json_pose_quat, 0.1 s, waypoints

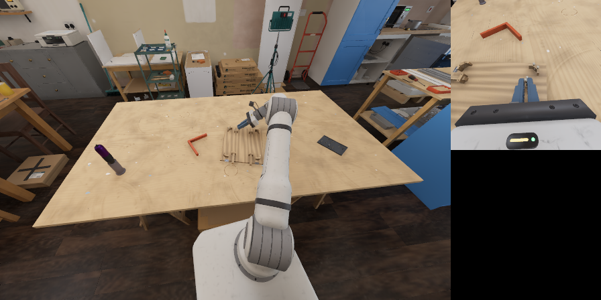R 713 -147 57, 15 77 -63, 98 -20 -2, 6. Base. Head -14 48. Camera 0 130 675, 65 -17 -74, -25 -97 0
{"arm": {"position": [0.713, -0.147, 0.057], "rotation": [0.280, -0.702, -0.566, -0.330], "gripper": 0.006}, "base": [0.000, 0.000, 0.000], "head": [-0.252, 0.836]}

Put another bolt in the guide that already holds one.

{"arm": {"position": [0.713, -0.147, 0.054], "gripper": 0.000}, "head": [-0.237, 0.839]}
